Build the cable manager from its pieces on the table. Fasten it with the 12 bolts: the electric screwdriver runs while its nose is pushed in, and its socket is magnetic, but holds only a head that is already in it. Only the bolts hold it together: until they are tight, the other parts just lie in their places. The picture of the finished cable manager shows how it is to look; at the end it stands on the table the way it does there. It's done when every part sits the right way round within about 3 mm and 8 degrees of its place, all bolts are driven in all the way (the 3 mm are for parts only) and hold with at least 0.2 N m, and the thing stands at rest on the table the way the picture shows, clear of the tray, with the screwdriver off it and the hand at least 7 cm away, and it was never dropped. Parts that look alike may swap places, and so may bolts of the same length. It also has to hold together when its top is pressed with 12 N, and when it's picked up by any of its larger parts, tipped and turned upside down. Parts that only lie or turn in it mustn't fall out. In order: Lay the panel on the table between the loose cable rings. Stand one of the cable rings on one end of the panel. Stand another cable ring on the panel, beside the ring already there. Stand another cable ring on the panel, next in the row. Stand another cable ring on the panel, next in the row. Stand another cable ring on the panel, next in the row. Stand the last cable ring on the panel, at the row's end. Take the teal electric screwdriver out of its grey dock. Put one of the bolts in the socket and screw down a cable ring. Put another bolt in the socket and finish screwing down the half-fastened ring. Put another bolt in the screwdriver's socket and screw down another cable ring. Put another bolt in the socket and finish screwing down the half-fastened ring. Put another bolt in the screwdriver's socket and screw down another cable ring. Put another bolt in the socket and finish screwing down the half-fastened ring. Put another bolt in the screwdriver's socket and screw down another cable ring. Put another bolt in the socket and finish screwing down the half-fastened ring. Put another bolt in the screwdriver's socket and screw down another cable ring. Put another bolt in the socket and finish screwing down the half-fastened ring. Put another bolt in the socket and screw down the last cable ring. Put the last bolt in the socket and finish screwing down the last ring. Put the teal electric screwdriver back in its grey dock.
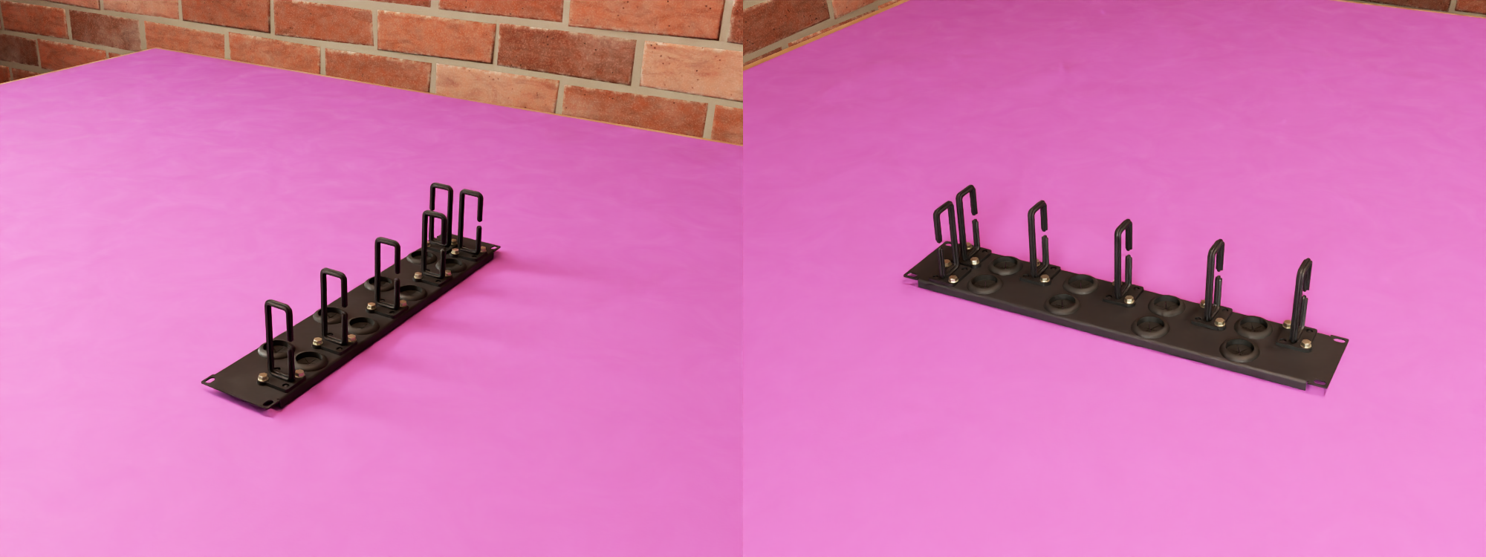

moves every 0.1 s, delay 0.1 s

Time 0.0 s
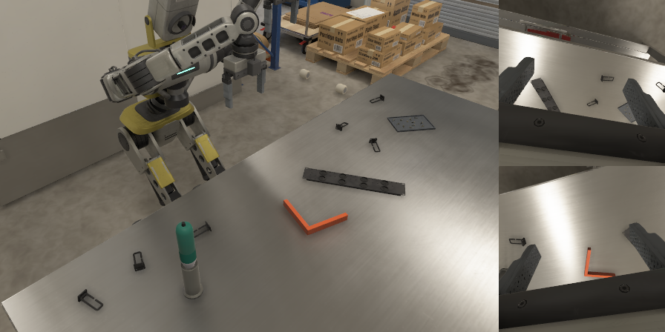C538 R502637500500600500571500570110e438614491 L530614575500600500571500570110e519589639

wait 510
R500497500 L500497500
R500491500e500491500 L500491500e500491500
R500484500e500483499 L500484500e501483501
R500479500e499477499 L500479500e501477501
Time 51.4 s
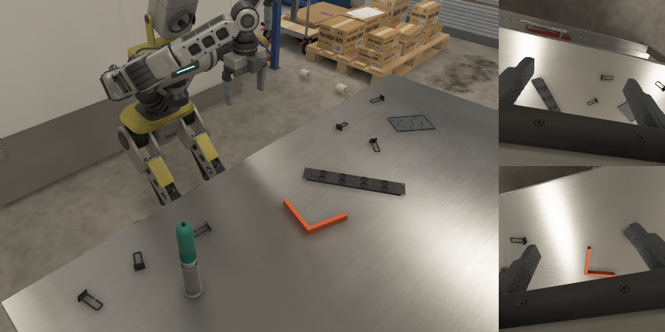C538 R502634500500600500571500570110e438613491 L530611575500600500571500570110e519588639

R500475500e500474499 L500475500e500474501
R500470500e500470499 L500470500e500469500
R500468500e500467498 L500468500e501466501
R500468500e500466496 L500468500e503463503
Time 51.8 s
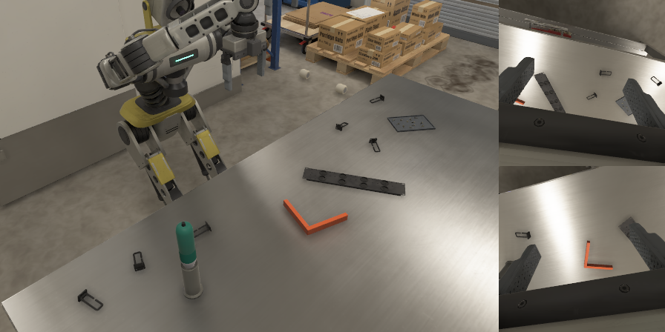C538 R501622500500600500571500570110e437602492 L530599575500600500571500570110e518577639

R500469500e501467494 L500469500e505462504
R501472501e501469492 L500472500e507462506
R501477500e501472490 L500477500e508464507
R501482500e501478489 L500483500e509469508
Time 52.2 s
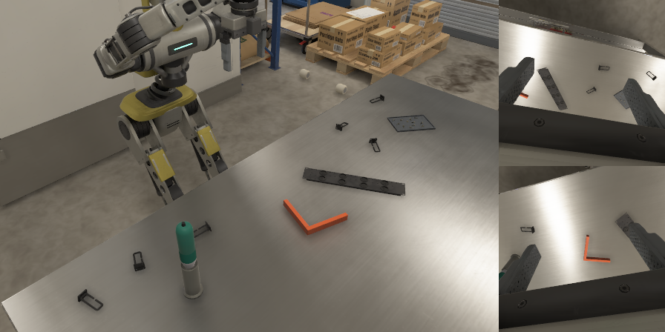C538 R501609500501600500571499570110e437589493 L530586575500600500571500570110e517566638

R501489500e501485489 L500489499e509476507
Re501493490 L500496499e507485506
hold
hold
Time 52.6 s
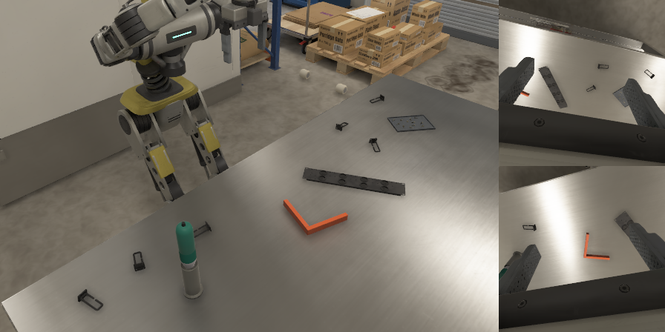C538 R502606500500600500571500570110e438583491 L530582575500600500572500570110e519558639

R499500499
hold
R500499500
hold
hold
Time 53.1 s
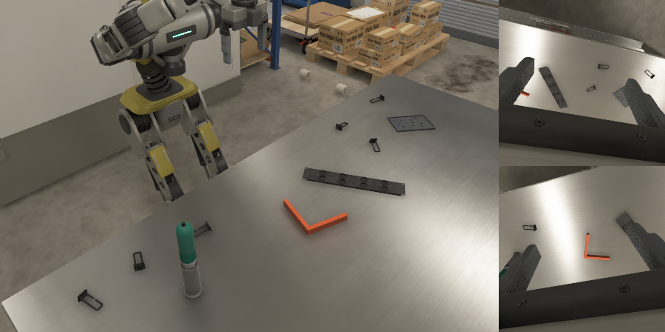C538 R502606500500600500571500570110e438583491 L530582575500600500571500570110e519558639

L501499502500499500500
L503499505499496500500
L505498508498494500500
L507498511498492499500
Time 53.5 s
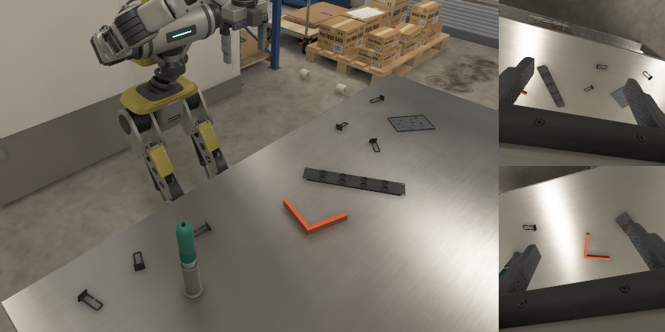C538 R502606500500600500571500570110e438583491 L531582576500600499569501573110e519558640

L509498514497489499500
L510498517496486500500e496504518
L511498520496484501500
L511499523496483501500
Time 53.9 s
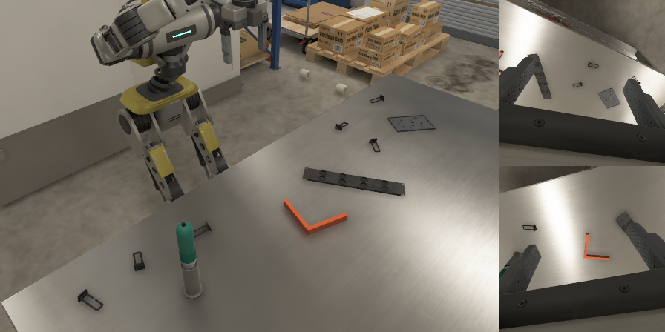C538 R502606500500600500571500570110e438583491 L535581583501600494554504584110e518560647

L513501526495481501500e495511525
L514503528494480502500
L513505529493479503500e496516527
L513508529493477505500
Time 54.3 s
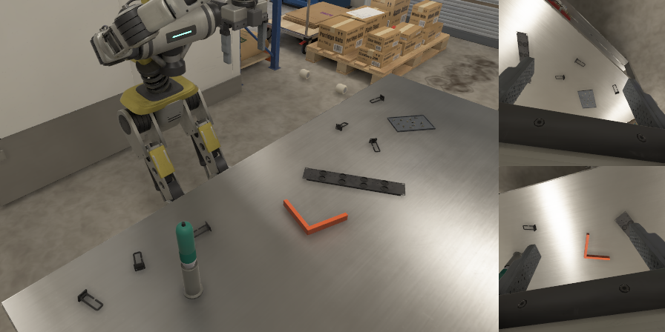C538 R502606500500600500571500570110e438583491 L540582594501599486527513595110e517565657

L512510528493476506500e498521527
L512514527493477507500
L511517524492477509500e501528524
L510520521492478510500
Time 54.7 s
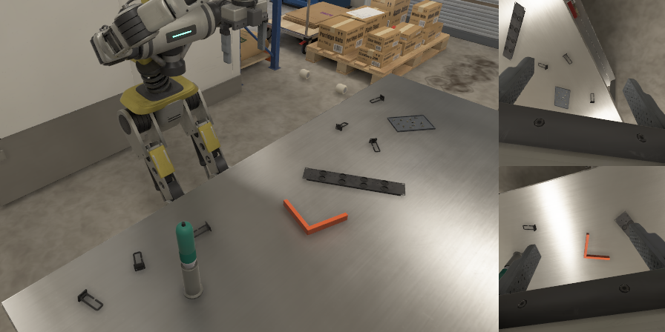C538 R502606500500600500571500570110e438583491 L546587606498597474491526596110e517575670

L509522517493479511500
L507525511494480513500
L506526505494481514500
L504527499495483515500
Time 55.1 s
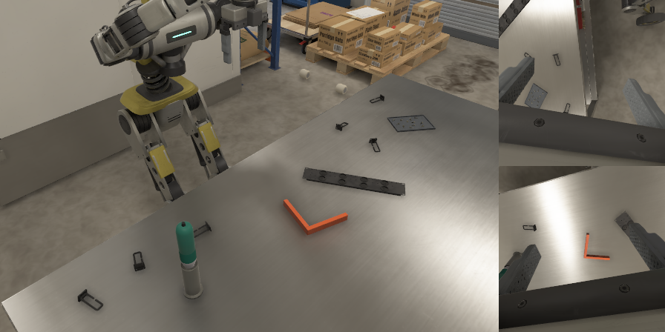C538 R502606500500600500571500570110e438583491 L549597613491592462456531584110e519590678

L502526492497485515500e513532502
L499525485498487514500e516531496
L496523480499489514500e519530491
L494520476500490513500e522528486
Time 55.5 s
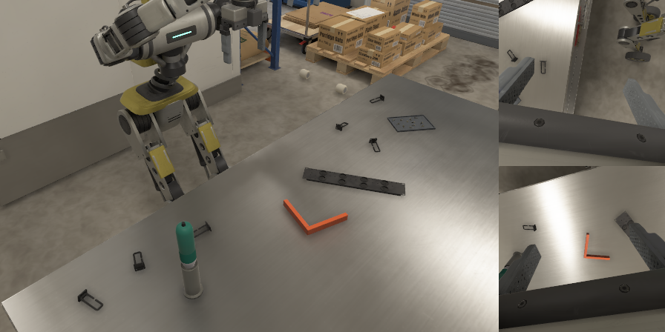C538 R502606500500600500571500570110e438583491 L550609608481587454432522570110e525605679

L491516471502492512500e523523481
L488514467504494511500e524518477
L487512465505496508500e523512474
Re499500500 L488512465506498505500e521506473
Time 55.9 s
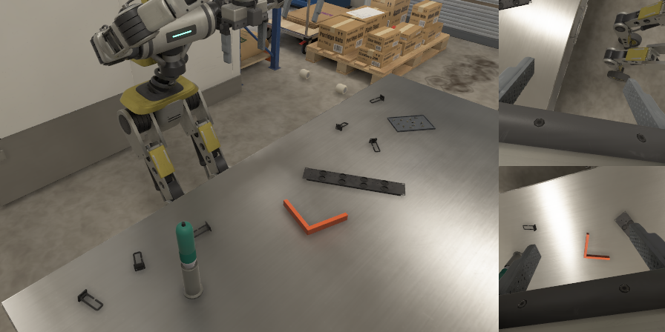C538 R502605500500600500571500570110e438583491 L545616595471584455422507563110e535615671

L489514466506501503500e518500474
L490513465507503501500e519495470
Re500500501 L492513467506504498500e515490474
L493516473506504497500e510491479
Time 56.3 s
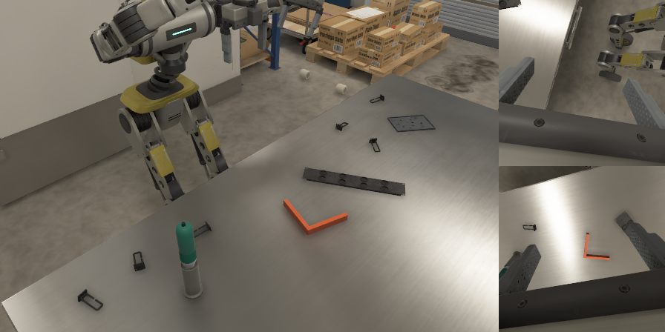C538 R502605500500600500571500570110e437581490 L541622581467587464424498565110e544616659

L494513477506504496500e509490478
L494513479506504495500e508487480
L494513482507504494500e506486482
L495513484507503494500e504483483
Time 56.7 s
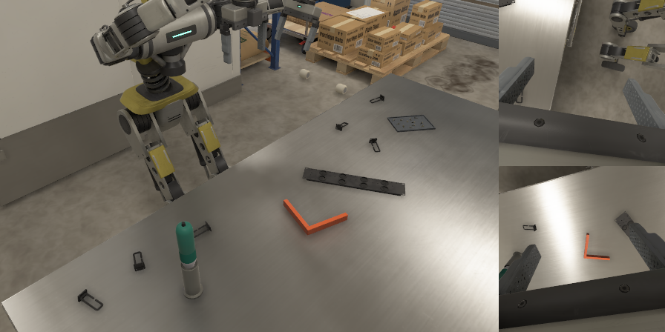C538 R502605500500600500571500570110e438583491 L538628571471592474428497569110e548612649

L497512486506502493500e503485484
L498510488506502493500e502483485
L499509492506502493500e500483487
L501508494506501493500e499484489
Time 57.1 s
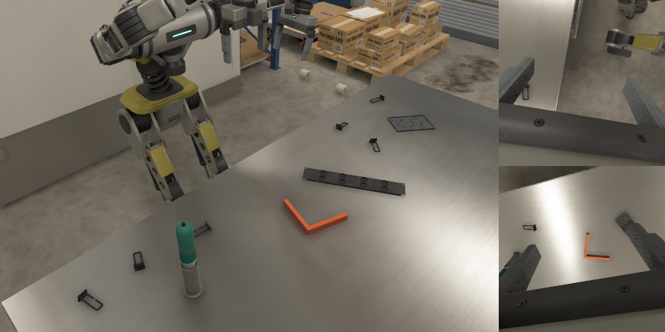C538 R502606500500600500571500570110e437582491 L536633565480597485430496571110e550604642

L503508495505501493500e499485489
L503507496505500493500e498485491
L503505498505500493500e498486492
L503504498504500494500e497488493
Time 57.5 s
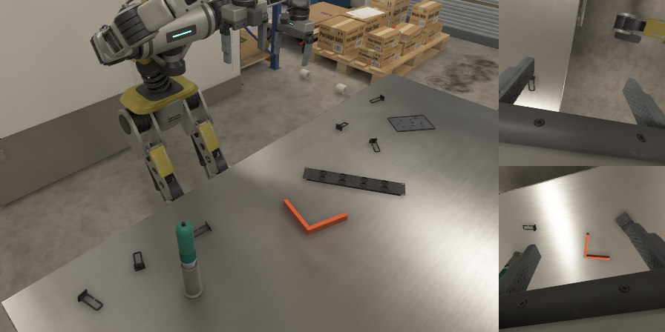C538 R502606500500600500571500570110e438583491 L538636563491599494430498572110e549598637

L503504499503500495500
L504503500503500496500e498491496
L503502500502500497500
L502501500501499497500
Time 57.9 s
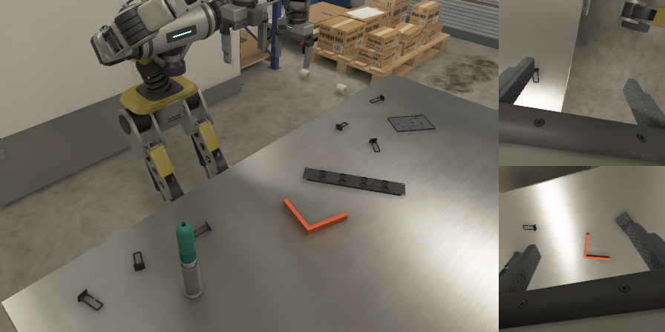C538 R502605500500600500571500570110e438583491 L539638563498600499430499572110e548593635

hold
L501500500501500499500e498496499
hold
L500500500
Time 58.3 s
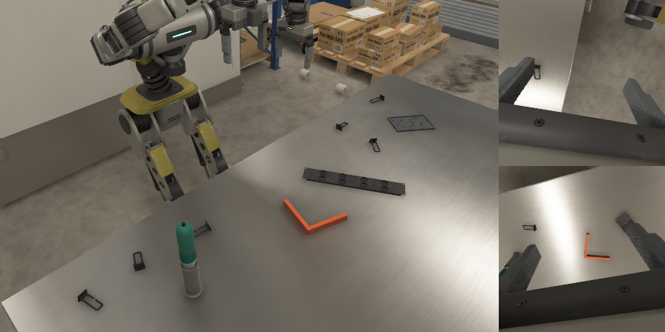C538 R502606500500600500571500570110e438583491 L540638563500600500430500571110e548592634

hold
hold
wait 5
R497505499
R493511499e488499492
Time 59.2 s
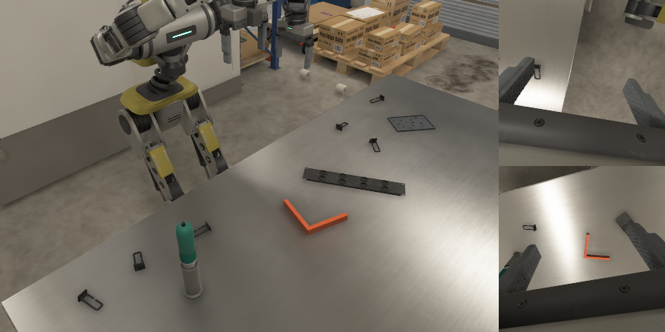C538 R501606500500600500571500570110e438583491 L540638563500600500430500571110e547591634

R487521497e478496488
R481530495e470495486
R478537493
R477538492e471511481
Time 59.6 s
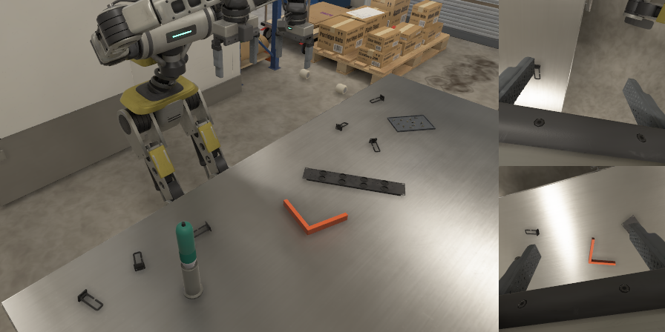C538 R495617498500600500571500570110e429582486 L540638563500600500430500571110e547591634

R475539491
R472539492
R472539493
R474539493
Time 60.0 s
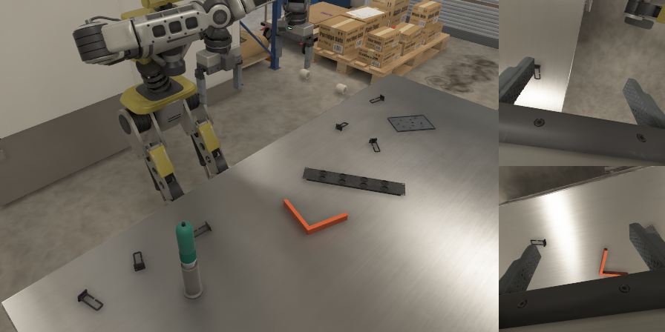C538 R483634495500600500571500570110e416588478 L540638563500600500430500571110e547591634

R475538493
R475538492
R476536492
R477533493
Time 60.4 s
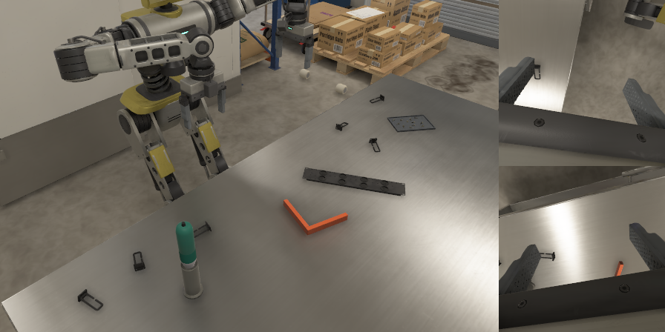C538 R472651491500600500571500570110e404597473 L540638563500600500430500571110e547591634

R481527495
R486520496
R493511498
hold
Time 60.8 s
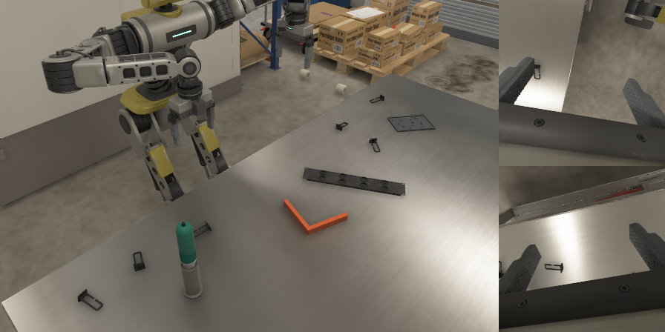C538 R465662489500600500571500570110e395604471 L540638563500600500430500571110e547591634

R500500500
R500500500
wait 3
R499500500 L500500499 B500500494
R494500498500502500500 L498500493500502500500 B500500480
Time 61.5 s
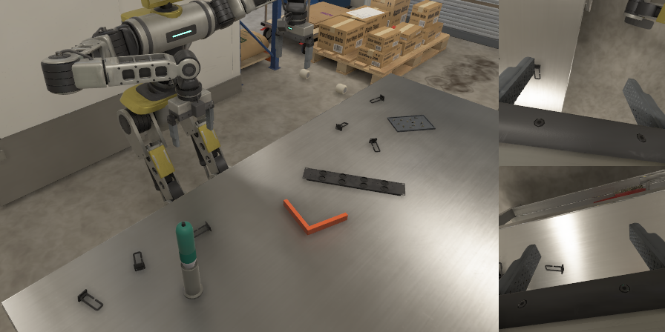C538 R465662489500600500572500570110e395605471 L540638562500600500430500571110e547591634

R485500495500504500500 L495500484500505500500 B500500462
R477500493500506500500 L492500477500506500500 B500500448
R476500495500506500500 L490500477500506500500 B500500442
R484500498500504500500 L492500485500504500500 B500500444
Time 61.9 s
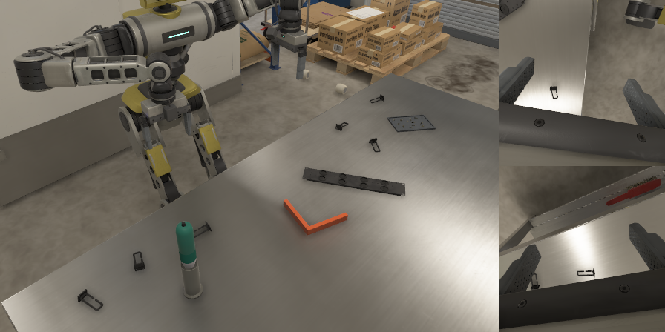C538 R444662485500600500584500555110e377605476 L532638542500600500445500584110e551590616

R496500500 L498500496 B500500455
R508500501500498500500 L505500507500498500500 B500500471
R519500501500495500500 L512500517500495500500
R525500501500494500500 L514500522500493500500
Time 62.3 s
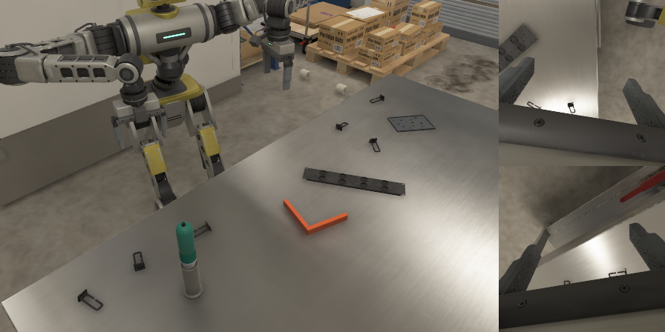C538 R431662484500600500590500545110e358606486 L525638530500600500456500590110e552589596

R522499501500495501500 L512500519499494501500
R512500501500497500500 L506500511
R504500500 L502500504500499500500
R501500499500499500500 L500500501
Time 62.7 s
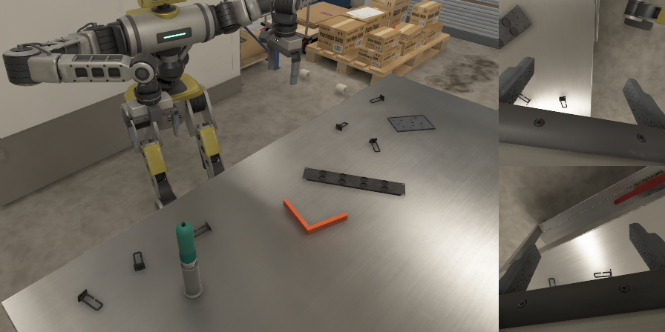C538 R439662484500600500586500550110e367605483 L529638537499600499449500586110e554592605

hold
hold
hold
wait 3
B506500500
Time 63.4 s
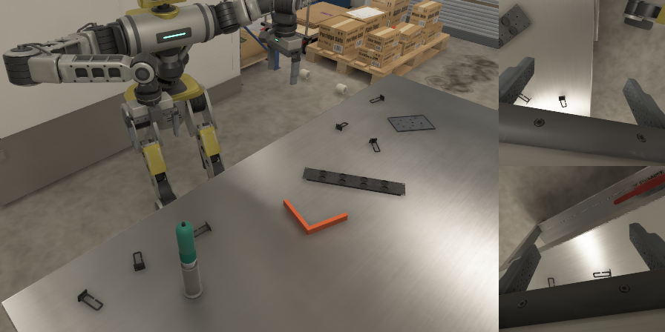C538 R439662484500600500586500551110e367605483 L529638537499600500449500586110e554592605

B519500501
L501501499 B535500501
R502501498 B547500501
B552500502
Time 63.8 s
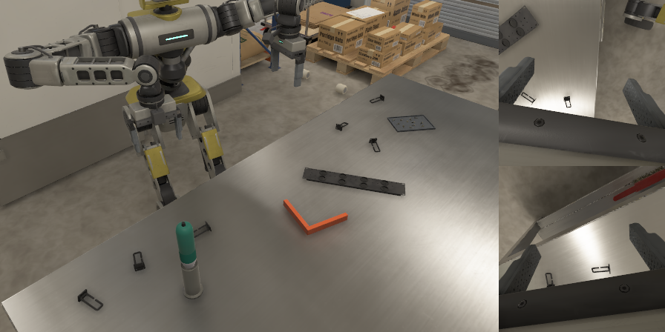C538 R443662478500600500586500551110e371605476 L533638531500600499449500586110e558592598

R501500500 L501500500 B549500502
B540500501
B526500500
hold
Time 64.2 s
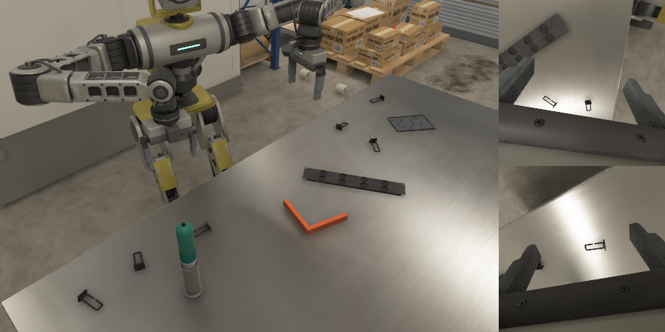C538 R455662459500600500586500551110e383605458 L545638513499600500449500586110e569592581

R498499501 L498499501
hold
hold
hold
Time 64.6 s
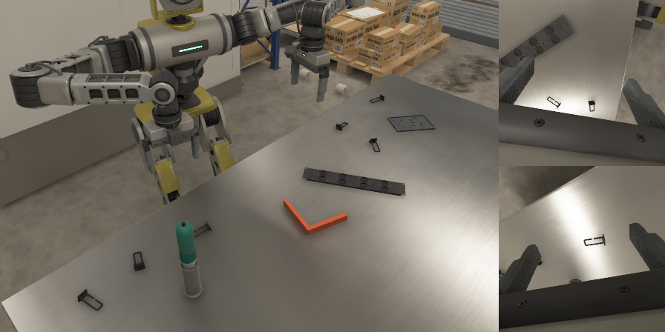C538 R456662458500600500586500552110e384605456 L545638511500600499449500586110e570592579

hold
hold
hold
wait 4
R501500500 L500500501 B500500505
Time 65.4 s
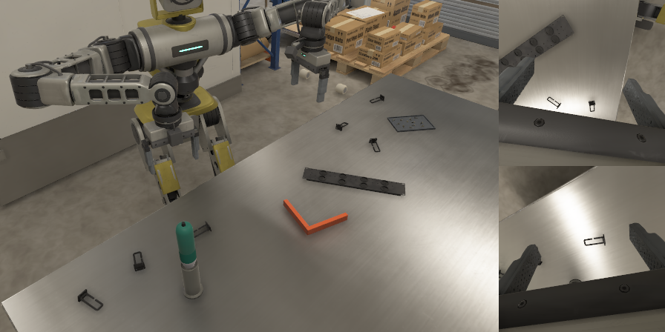C538 R456662457500600500586500551110e384605456 L546638511499600500449500586110e570592579

R506500501500498500500 L503500505500498500500 B500500518
R515500502500496500500 L508500514500496500500 B500500536
R523500504500494500500 L511500522500494500500 B500500551
R524500505500494500500 L510500523500494500500 B501500558
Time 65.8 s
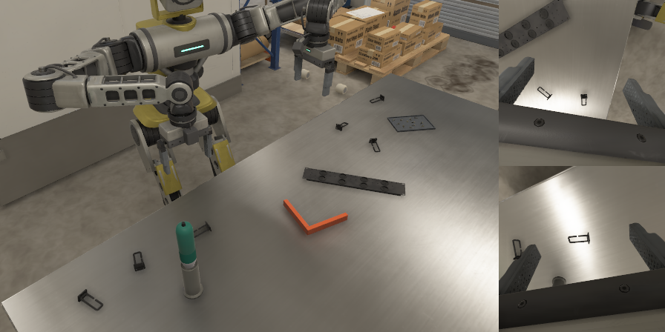C538 R468662459500600500579500561110e393605452 L551638523500600500439500579110e570593588

R516500505500496500500 L506500517500496500500 B501500556
R505500501 L501500505 B501500547
R494500497500501500500 L498500493500501500500 B500500531
R483500493500504500500 L496500482500504500500
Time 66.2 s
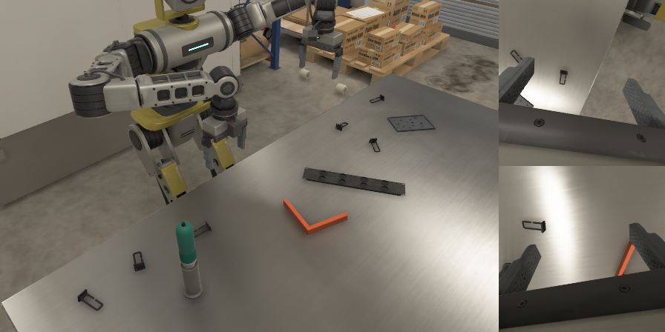C538 R490662466499600500565500576110e420605444 L558638545500600499424500565110e564596615

R477500491500506499500 L494500475500506500500
R479500492500506499500 L494499477501506500500
R488500495500504500500 L497500487500504500500
L500500495
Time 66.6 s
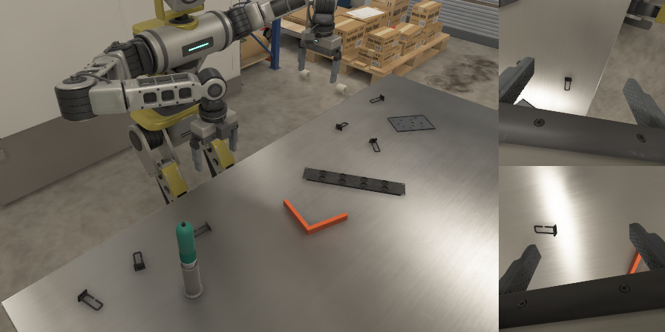C538 R482662463500600500570500571110e413606444 L556638537500600500429500570110e564593609

L500500499
R500500500
R499500500
hold
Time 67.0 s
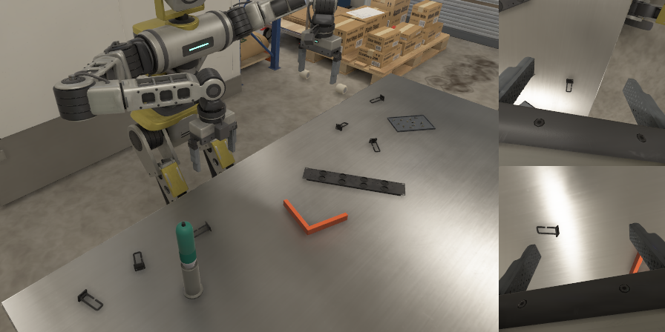C538 R482662462500600500571500571110e412606444 L556638536500600499429500571110e564593608

hold
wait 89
L501503498500497500500
L504508493500490499500
L509517485499481498495
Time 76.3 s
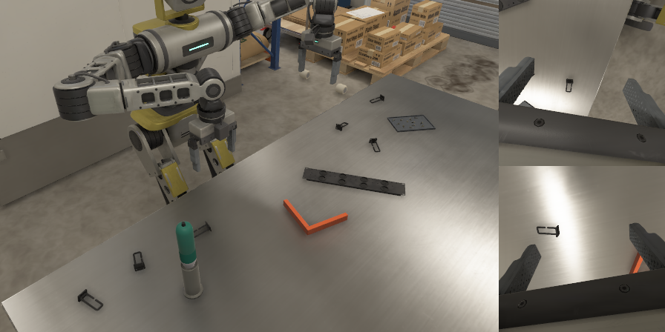C538 R482662462500600500571500571110e412606444 L556639536500600499428500570110e564593608

L514527476499470498500
L517533470498463497493
L518536469497460497500e503504472
L519537470496459497496
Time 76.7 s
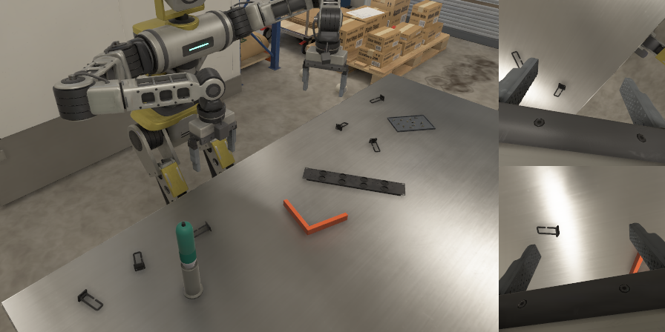C538 R482662462500600500571500571110e412606444 L562649526503600499406504535102e565594599

L520538470496459496500
L519539469495459497496
L518538469494459497500
L518538470494460497496
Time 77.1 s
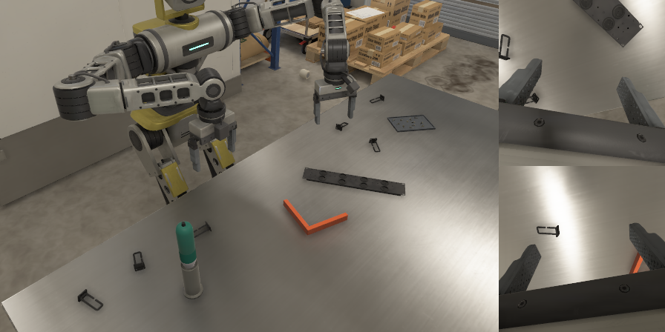C538 R482662462500600500571500571110e412606444 L570666513509600497404508473094e566599586

L518537470493460497500e495515467
L518537471492460497496
L517536471492460497500
L515532473493465498500
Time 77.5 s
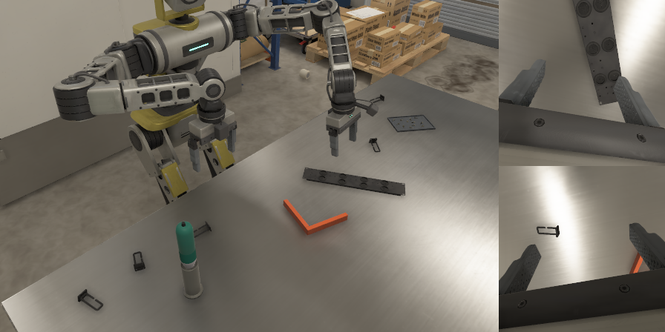C538 R481662462500600500571500571110e412606444 L578682500515599495437506422086e564606571

L511523479494475498500
L506514487496485499500
L503506494498493499500
L501501498499498500503
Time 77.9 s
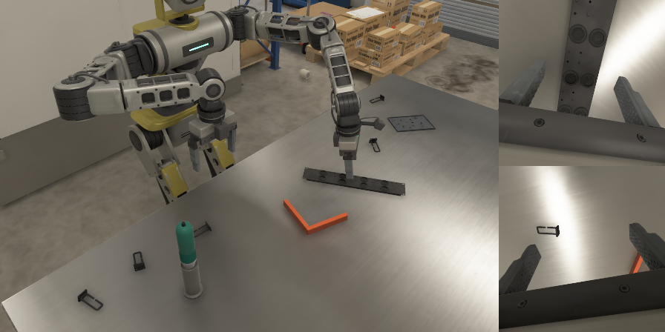C538 R482662462500600500571500571110e412606444 L583693491519598495472500404086e561614561

hold
hold
L500500500500500499496
hold
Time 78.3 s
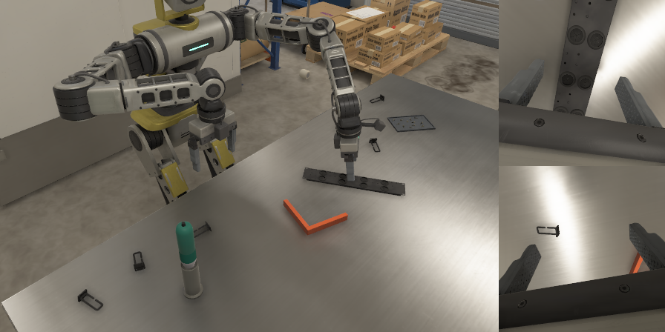C538 R482662462500600500571500571110e412606444 L583693491519598494474499403089e561614561

hold
hold
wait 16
L500500500500500500495
L501504500
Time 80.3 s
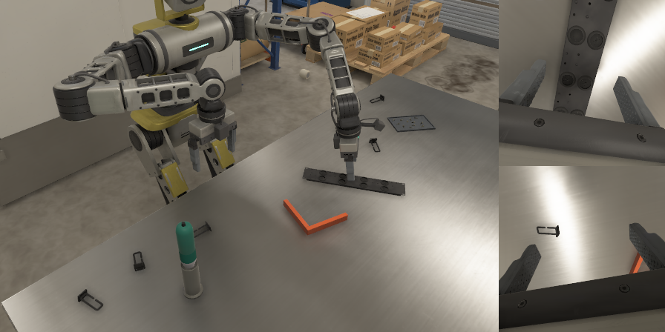C538 R482662462500600500571500571110e412606444 L583693491520598494474500403084e561614561

L502510500500500500493
L503516500
L504519499
L503518499
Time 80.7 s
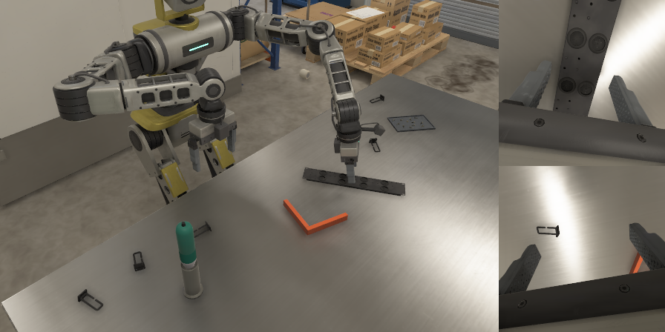C538 R482662462500600500571500571110e412606444 L584698491520598494474500403073e560617560

L502515499
L502510500
L501507500
L501504500
